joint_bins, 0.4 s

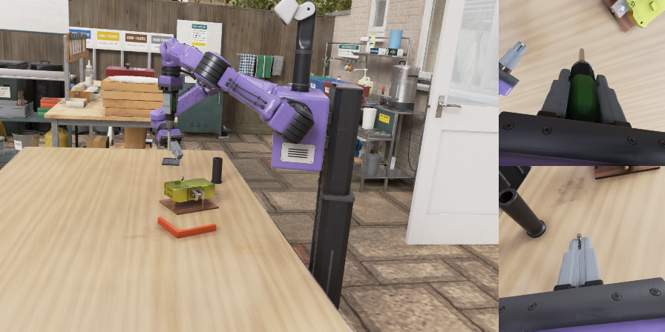R joints 111 20 21 64 43 -108 77, 506 -180 859, -54 59 -60, 74 67 0, 2. L joints 120 8 78 71 -21 -116 84, 510 -17 1065, 0 1 -100, 26 96 1, 32. Torso joints 678. Base. Camera 133 1656 1320, 4 -97 -25, -100 -6 7

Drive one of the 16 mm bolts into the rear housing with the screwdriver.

145 159 131 198 153 223 99 8 125 130 126 129 124 133 124 71 128 128 128 128
